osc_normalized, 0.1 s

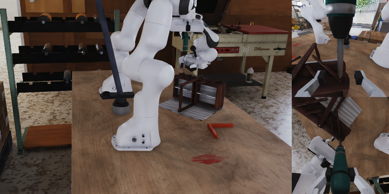R 419 170 388, 1 0 -100, -97 26 -1, 31. L 439 181 212, -86 -50 -13, -50 87 0, 56. Camera -231 -1581 674, 22 91 -34, 98 -22 3

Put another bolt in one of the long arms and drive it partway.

[0.006, -0.001, -0.007, 0.000, 0.000, 0.000, 0.99, 0.000, 0.000, 0.000, 0.000, 0.000, 0.000, -0.39]
